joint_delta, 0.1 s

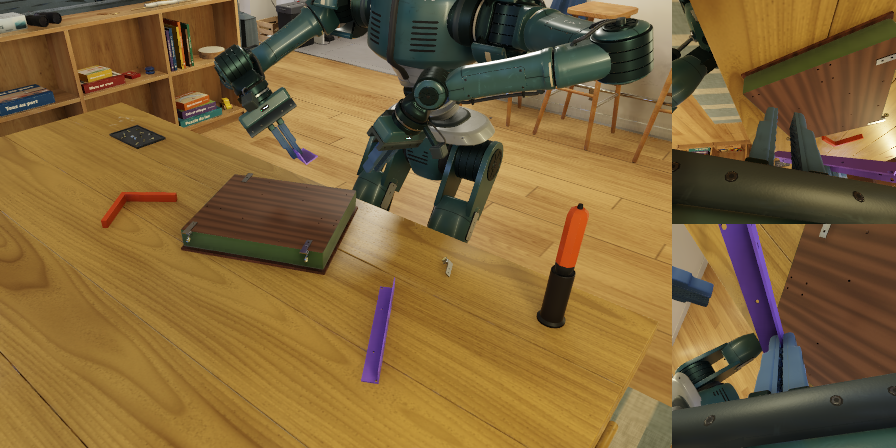R joints 54 27 -50 95 -91 92 0, 434 -34 179, -22 55 -81, 78 -40 -48, 2. L joints 101 59 -116 130 -89 42 -36, 357 112 166, 9 -52 -85, 96 -17 21, 15. Torso joints 388. Base. Camera 1190 725 661, -65 -55 -52, -65 76 0

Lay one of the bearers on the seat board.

R516502476494475510321498 L492517490483524538627500 T501 B500500500
